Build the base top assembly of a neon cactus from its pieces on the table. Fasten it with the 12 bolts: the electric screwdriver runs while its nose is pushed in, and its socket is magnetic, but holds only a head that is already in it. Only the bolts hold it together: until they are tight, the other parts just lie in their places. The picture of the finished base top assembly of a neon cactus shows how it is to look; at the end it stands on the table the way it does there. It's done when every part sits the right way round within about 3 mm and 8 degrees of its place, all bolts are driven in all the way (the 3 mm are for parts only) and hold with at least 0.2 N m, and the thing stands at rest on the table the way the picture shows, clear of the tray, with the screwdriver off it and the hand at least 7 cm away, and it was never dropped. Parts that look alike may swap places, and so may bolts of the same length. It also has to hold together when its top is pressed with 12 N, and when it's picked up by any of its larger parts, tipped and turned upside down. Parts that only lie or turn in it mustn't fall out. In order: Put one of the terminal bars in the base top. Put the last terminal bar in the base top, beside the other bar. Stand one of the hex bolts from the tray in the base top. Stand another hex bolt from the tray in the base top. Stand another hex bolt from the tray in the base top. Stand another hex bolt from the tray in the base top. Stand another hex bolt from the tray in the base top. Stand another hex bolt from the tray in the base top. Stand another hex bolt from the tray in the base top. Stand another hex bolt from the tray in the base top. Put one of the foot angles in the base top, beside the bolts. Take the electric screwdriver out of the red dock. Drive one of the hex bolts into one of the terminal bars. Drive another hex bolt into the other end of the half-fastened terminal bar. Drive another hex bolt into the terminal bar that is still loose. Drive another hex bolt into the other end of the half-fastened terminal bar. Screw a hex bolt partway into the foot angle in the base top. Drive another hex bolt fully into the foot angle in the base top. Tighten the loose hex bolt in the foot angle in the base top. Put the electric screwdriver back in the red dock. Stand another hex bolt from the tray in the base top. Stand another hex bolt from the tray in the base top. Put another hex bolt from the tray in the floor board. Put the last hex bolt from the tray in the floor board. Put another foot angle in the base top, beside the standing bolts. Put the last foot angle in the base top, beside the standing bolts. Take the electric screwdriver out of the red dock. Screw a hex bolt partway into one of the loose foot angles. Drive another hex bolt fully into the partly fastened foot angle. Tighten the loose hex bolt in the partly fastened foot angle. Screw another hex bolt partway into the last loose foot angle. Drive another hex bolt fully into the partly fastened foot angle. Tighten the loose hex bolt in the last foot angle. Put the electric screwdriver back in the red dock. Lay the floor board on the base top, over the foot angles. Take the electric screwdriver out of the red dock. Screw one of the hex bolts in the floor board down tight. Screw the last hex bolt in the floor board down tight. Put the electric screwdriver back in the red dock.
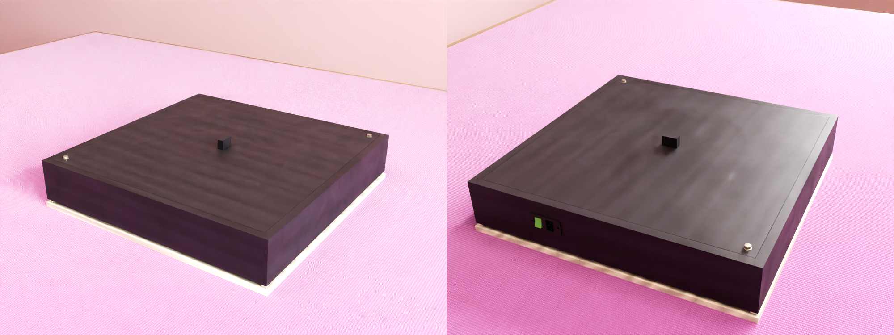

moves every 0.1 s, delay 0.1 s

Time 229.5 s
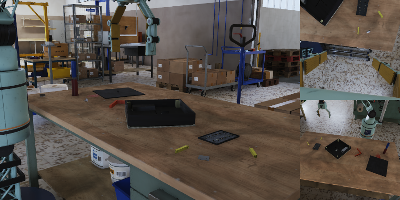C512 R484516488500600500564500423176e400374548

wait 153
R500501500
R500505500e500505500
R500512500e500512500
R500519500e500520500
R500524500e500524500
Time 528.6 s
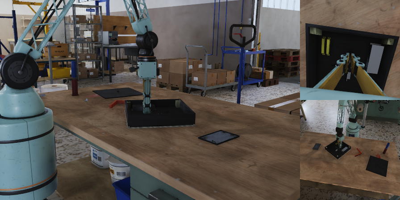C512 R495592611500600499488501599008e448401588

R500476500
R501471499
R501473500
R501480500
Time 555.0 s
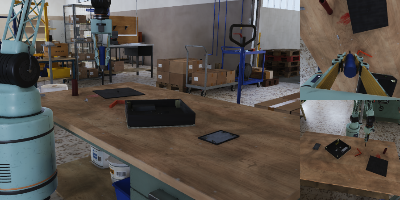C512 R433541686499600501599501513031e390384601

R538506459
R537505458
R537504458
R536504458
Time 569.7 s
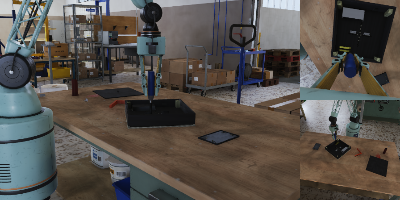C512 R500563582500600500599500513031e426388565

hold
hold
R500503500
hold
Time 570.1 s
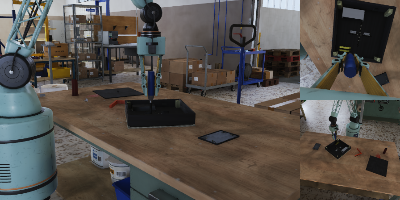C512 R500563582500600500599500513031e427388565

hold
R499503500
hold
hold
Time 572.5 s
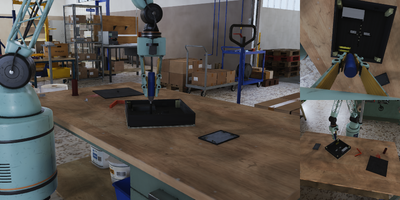C512 R500564582500600500599500513031e427388566

hold
hold
hold
R499503500
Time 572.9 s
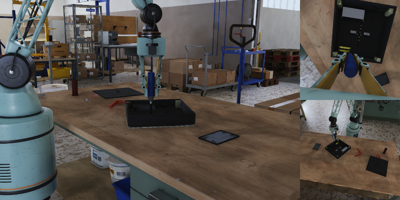C512 R500564582500600500599500513031e427388566

hold
hold
hold
hold
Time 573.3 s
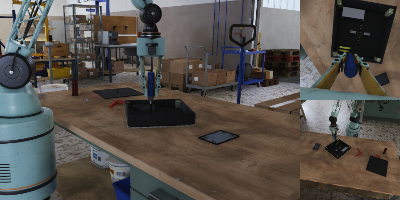C512 R500564582500600500599500513031e427388566

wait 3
R500502500
R500499500
R500498500
hold
hold
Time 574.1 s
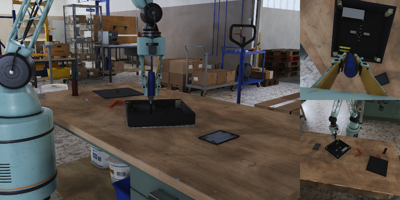C512 R500564582500600500599500513031e427388566

hold
hold
hold
R499499500501500500500
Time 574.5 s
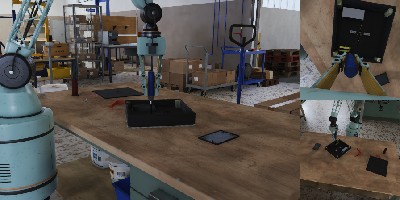C512 R500564582500600500599500513031e427388566

hold
hold
hold
hold
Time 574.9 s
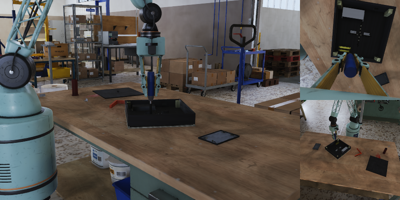C512 R500564582500600500599500513031e427388565

hold
hold
hold
hold
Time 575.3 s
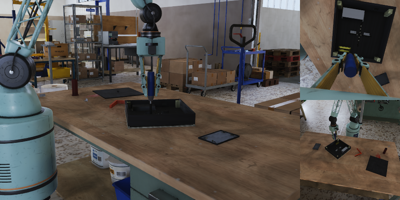C512 R500564582500600501599500513031e427388565

hold
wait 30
R500496501
R501486504
R502479512
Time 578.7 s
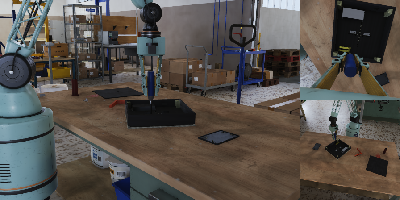C512 R500562583500600501599500513031e425387565

R503485529
R505496545
R506501553
R506500554501500500500
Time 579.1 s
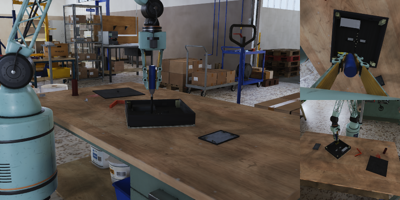C512 R502558600500600499599500512031e425388573

R506500554
R505499551
R505497546
R505497539
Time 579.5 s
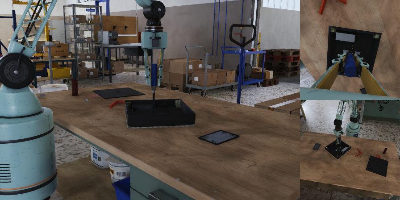C512 R504557622500600498599500512031e428391584

R504500528
R503502517
R502501508502500499500
hold
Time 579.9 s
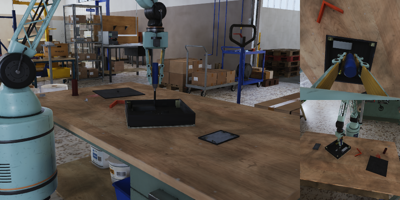C512 R506558630500600500599500513031e430393588

hold
hold
hold
hold
hold
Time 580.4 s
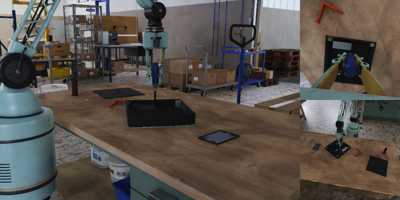C512 R506558630501600500599499512031e429393588

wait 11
R500501497
R501506491
R502509488
R501510490
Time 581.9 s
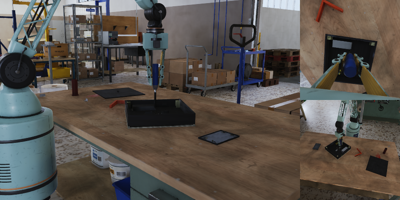C512 R506561627500600501599499513031e431393587

R500508493
R500506497
R501504499
R500504500
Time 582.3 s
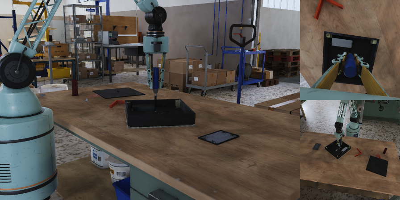C512 R506564625500600500599499512031e433394587

R500504500
hold
hold
hold
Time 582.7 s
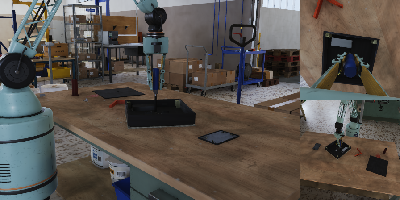C512 R506564625501600500599499513031e433394588

R500499500
R499492500
R499486500
R500481499
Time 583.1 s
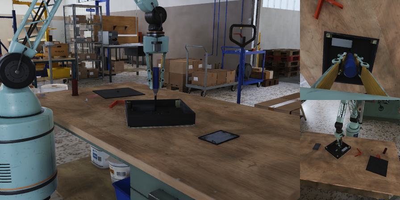C512 R506561625501600500599499512031e431393587

R501482499
R500485500
R500489500
hold
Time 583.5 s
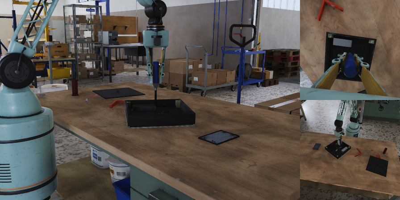C512 R506555625501600500599499512031e428391585

hold
hold
hold
hold
hold
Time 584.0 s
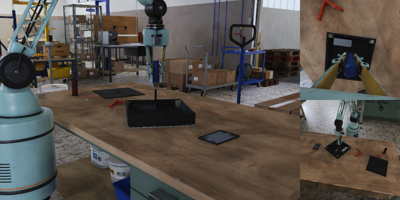C512 R506555625501600500599499512031e428391585

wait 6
R499499500
R496499494
R492498486
R486499475
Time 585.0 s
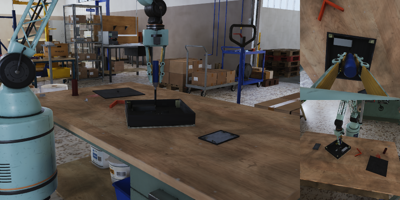C512 R505555624501600500599499512031e426390583

R481500467
R478500460
R477500456
R477499456
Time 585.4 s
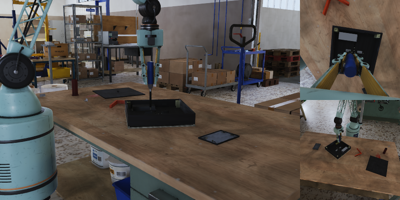C512 R497555609501600502599498512031e419385574

R477498458
R477498458
R478499459
R482502465
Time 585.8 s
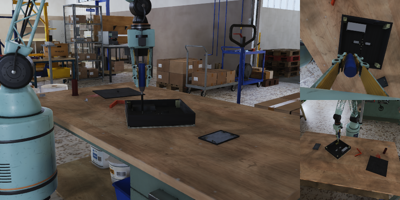C512 R487555590502600502599498513031e410381565

R486506474
R492510485
R497512495
R500508500499500501500
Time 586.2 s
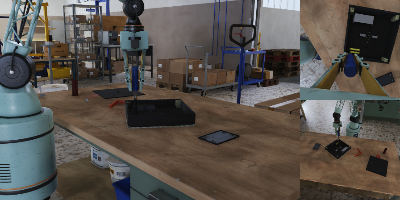C512 R482558580501600502599499512031e411381562

hold
R500498500
hold
hold
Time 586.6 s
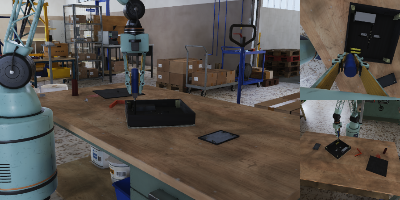C512 R482560581500600501599500512031e412382563

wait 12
R501500499
hold
R501501499
hold
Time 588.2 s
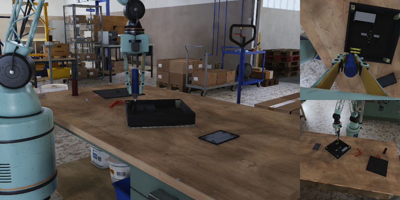C512 R482560580500600501599500513031e412382563

hold
hold
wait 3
R500500500
hold
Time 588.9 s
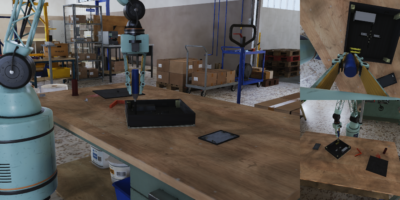C512 R482561580500600501599500512031e412382563

R500501500
R500502500
R500503500
R500502500
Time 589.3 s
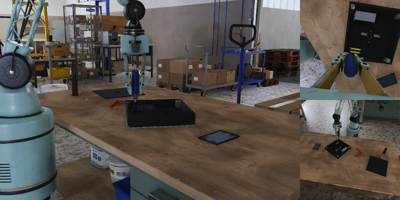C512 R482562580500600501599500512031e414382563

R500501500
hold
hold
hold
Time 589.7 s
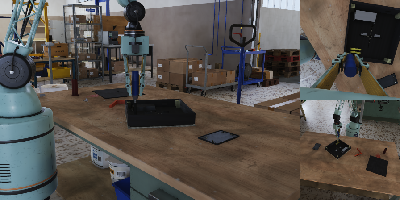C512 R482562580500600501599500512031e414383563

hold
hold
hold
R500500500
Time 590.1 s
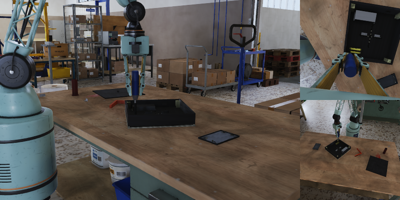C512 R482562580500600501599500512031e414383563

R500502500
R500503500
R500504500
R500504500
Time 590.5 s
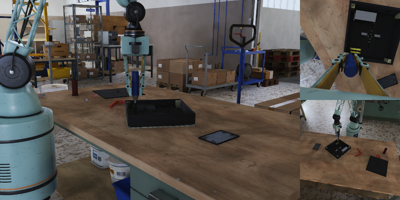C512 R482563580500600501599500512031e415383563

hold
hold
hold
hold
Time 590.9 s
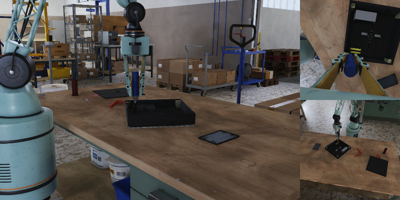C512 R482563580500600501599500512031e415383563

R500503500
hold
hold
R500503500
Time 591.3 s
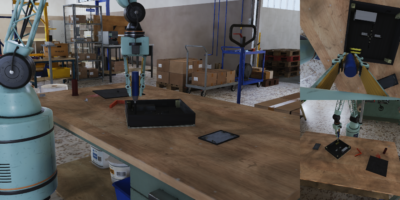C512 R482563580500600501599500513031e415383563

hold
hold
R500503500
hold
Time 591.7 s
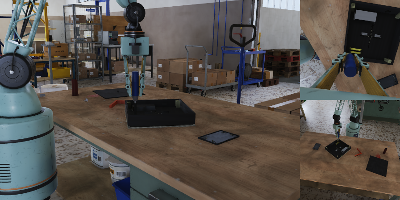C512 R482563580500600501599500513031e415383563

hold
hold
hold
R500503499
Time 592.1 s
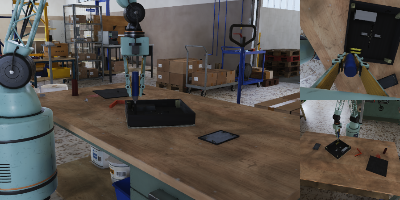C512 R482563580500600501599500513031e415383563

hold
R500503500
R500503500
hold
